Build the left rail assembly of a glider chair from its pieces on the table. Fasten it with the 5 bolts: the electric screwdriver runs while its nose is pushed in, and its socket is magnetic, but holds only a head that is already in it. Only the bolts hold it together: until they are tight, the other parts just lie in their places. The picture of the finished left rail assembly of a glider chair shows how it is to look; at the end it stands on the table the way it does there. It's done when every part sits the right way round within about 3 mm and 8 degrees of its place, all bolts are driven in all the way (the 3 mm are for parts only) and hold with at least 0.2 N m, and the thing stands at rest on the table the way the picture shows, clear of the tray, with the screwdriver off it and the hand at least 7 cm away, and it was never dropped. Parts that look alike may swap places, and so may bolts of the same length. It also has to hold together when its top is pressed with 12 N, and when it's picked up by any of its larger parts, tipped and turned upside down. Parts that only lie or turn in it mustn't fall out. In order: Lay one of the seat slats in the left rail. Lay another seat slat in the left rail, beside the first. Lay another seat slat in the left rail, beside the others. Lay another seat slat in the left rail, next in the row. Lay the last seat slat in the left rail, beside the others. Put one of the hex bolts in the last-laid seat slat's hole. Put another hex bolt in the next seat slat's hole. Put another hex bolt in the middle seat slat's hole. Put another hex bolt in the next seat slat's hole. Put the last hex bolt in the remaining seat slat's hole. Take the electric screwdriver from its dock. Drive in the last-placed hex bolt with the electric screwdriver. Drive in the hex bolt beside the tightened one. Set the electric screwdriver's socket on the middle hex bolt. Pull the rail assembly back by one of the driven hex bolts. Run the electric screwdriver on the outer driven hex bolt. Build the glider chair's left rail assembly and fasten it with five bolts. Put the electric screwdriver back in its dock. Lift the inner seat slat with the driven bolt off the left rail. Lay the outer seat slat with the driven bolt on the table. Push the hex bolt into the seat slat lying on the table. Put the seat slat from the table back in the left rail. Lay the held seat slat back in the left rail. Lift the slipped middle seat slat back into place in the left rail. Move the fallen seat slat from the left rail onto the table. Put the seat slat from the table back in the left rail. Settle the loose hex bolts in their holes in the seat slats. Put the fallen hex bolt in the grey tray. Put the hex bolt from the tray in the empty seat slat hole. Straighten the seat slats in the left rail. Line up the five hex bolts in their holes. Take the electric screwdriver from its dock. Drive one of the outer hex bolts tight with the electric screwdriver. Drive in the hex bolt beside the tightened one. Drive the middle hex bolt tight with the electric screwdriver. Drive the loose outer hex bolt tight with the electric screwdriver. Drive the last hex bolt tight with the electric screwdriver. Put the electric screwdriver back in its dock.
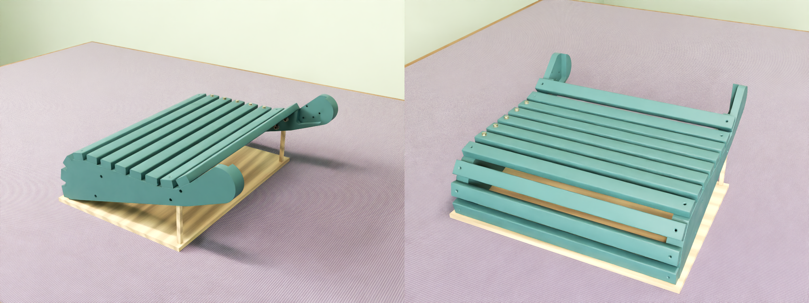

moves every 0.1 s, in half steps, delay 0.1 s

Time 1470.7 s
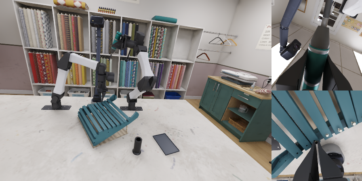C522 R442612466501600503405502469006 L453508497402484508490510401037

hold
hold
hold
hold
hold
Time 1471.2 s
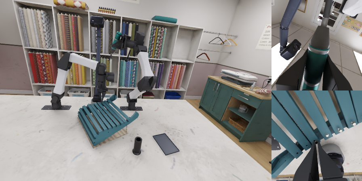C522 R442612466501600503405502469006 L453508497402484508490510401037

hold
hold
hold
hold
hold
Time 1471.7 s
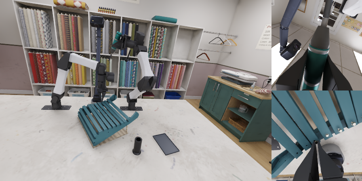C522 R442612466501600503405502469006 L453508497402484508490510401037

hold
hold
hold
hold
hold
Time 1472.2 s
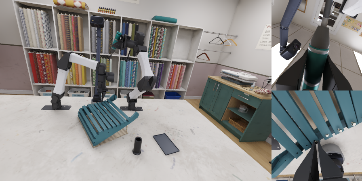C522 R442612466501600503405502469006 L453508497402484508490510401037

hold
hold
hold
hold
hold
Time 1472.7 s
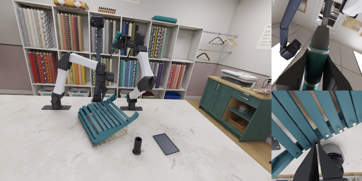C522 R442612466501600503405502469006 L453508497402484508490510401037

hold
hold
hold
hold
hold
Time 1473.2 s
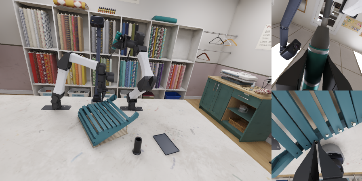C522 R442612466501600503405502469006 L453508497402484508490510401037

hold
hold
hold
hold
hold
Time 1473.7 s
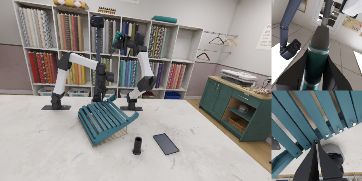C522 R442612466501600503405502469006 L453508497402484508490510401037

hold
hold
hold
hold
hold
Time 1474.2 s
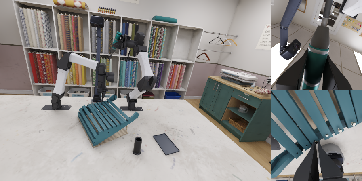C522 R442612466501600503405502469006 L453508497402484508490510401037

hold
hold
hold
hold
hold
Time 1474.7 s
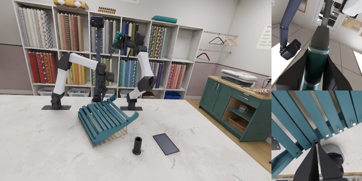C522 R442612466501600503405502469006 L453508497402484508490510401037

hold
hold
hold
hold
hold
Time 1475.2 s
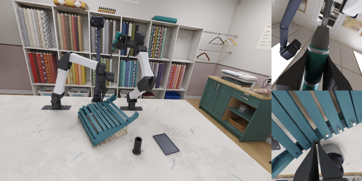C522 R442612466501600503405502469006 L453508497402484508490510401037

hold
hold
hold
hold
hold
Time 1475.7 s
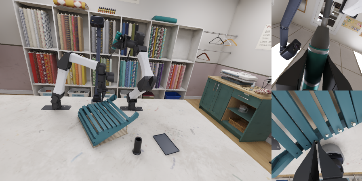C522 R442612466501600503405502469006 L453508497402484508490510401037

hold
hold
hold
hold
R505482491
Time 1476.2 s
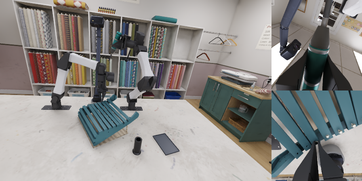C522 R442611465502600502405503467007 L453508497402484508490510401037

R502486494498502493500
R496492499499502498500
R496496501501502498500
R492504500499502502500
R492504500501502502500
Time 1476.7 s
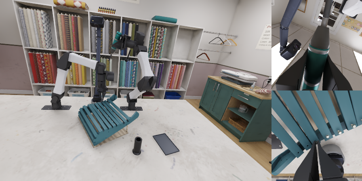C522 R443611466503600502406504467004 L453508497402484508490510401037

R492504500501502502510
hold
R499510502502500501500
R505498497501500498500
R507492496501506498500
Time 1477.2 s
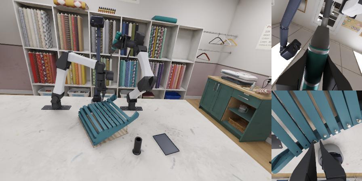C522 R442609465503600502405504468014 L453508497402484508490510401037

R507498496500524500500
R507504496501548504500
R508506494501584504500
R504510493502614507500
R498512493504636507500
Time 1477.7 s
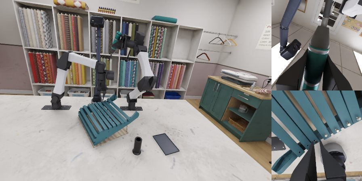C522 R443609465504600502403504478014 L453508497402484508490510401037

R492510493504650507500
R489506495504658507500
R488504497504662507500
R490504499504664507500
R489504503506666508500
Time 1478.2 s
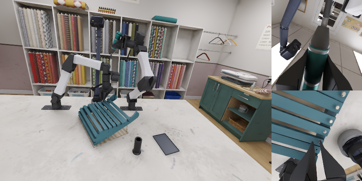C522 R444610464504600502410503544014 L453508497402484508490510401037

R489504503506666508500
R488504505506666508500
R488504507508666509500
R489502509508664509500
R495496511509664505500
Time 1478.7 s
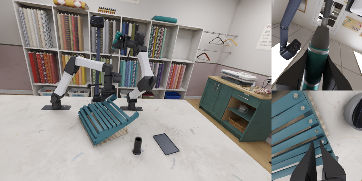C522 R443610463503600502471499596014 L453508497402484508490510401037

R499490512510664501500
R503488511509664498500
R501488511508664500500
R501486511509664498500
R509488505507664498500
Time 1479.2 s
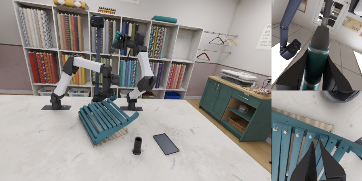C522 R441610463502600503549497587014 L453508497402484508490510401037

R511488505507664498500
R512488503507664498500
R513488504505666497500
R515488505505660497500
R515490506505644497500
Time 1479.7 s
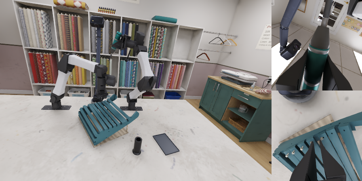C522 R440610464502600503597498526014 L453508497402484508490510401037

R517490507506622495500
R515492505504590495500
hold
hold
hold
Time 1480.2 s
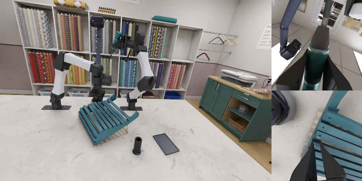C522 R441610465502600503594499466014 L453508497402484508490510401037

hold
hold
hold
hold
hold
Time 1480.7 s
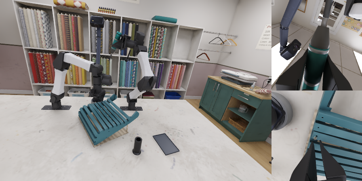C522 R442610465503600503591498458014 L453508497402484508490510401037

hold
hold
hold
hold
hold
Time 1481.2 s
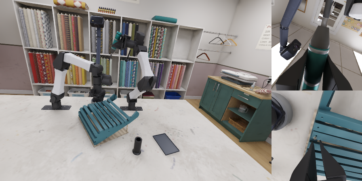C522 R442610465503600503591498458014 L453508497402484508490510401037

hold
hold
hold
hold
hold
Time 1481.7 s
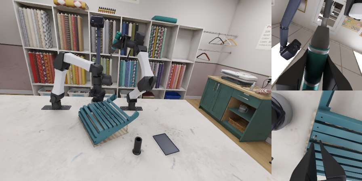C522 R442610465503600503591498458014 L453508497402484508490510401037

hold
hold
hold
hold
hold
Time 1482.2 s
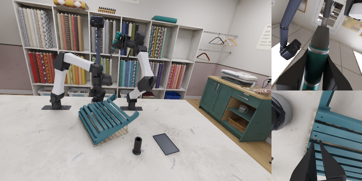C522 R442610465503600503591498458014 L453508497402484508490510401037

hold
hold
hold
hold
hold
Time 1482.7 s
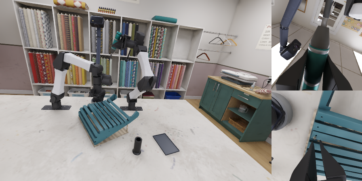C522 R442610465503600503591498458014 L453508497402484508490510401037

hold
hold
hold
hold
hold
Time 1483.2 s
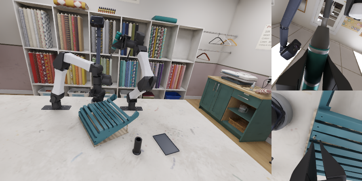C522 R442610465503600503591498458014 L453508497402484508490510401037

hold
hold
hold
hold
hold
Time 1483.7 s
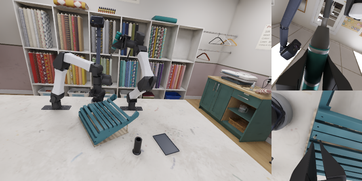C522 R442610465503600503591498458014 L453508497402484508490510401037

hold
hold
hold
hold
hold
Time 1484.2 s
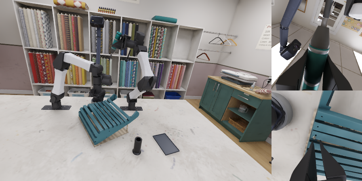C522 R442610465503600503591498458014 L453508497402484508490510401037

hold
hold
hold
hold
hold
